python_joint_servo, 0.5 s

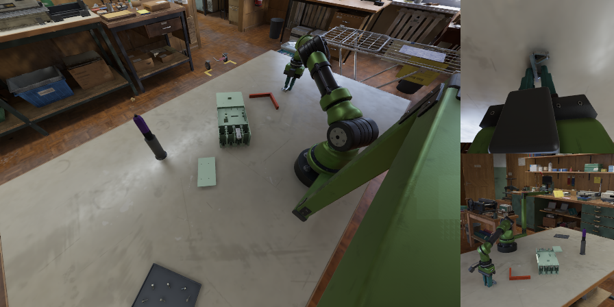R joints 29 69 -43 52 -111 -89 42, 394 -412 13, -1 5 -100, 99 17 0, 18. Camera 31 449 536, 41 -41 -81, -71 -71 0
arm.servo_j([0.512, 1.200, -0.751, 0.912, -1.938, -1.546, 0.731])
arm.gripper.move(0.018)

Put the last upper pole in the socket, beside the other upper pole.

arm.servo_j([0.510, 1.175, -0.752, 0.917, -1.938, -1.568, 0.742])
arm.gripper.move(0.000)
